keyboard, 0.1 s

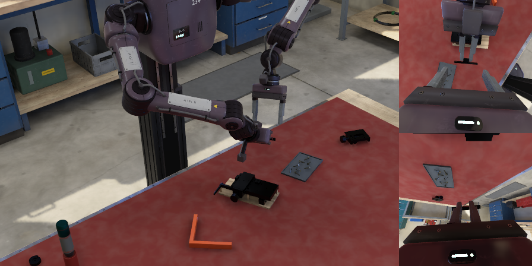R 165 1114 1594, 40 68 62, -89 12 44, 17. L 183 1059 1641, -10 90 -42, -89 11 44, 83. Base. Camera 1263, -3 56 83, 100 5 0

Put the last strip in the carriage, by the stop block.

R> a1 r8 s4 k1 q1 l1 x17
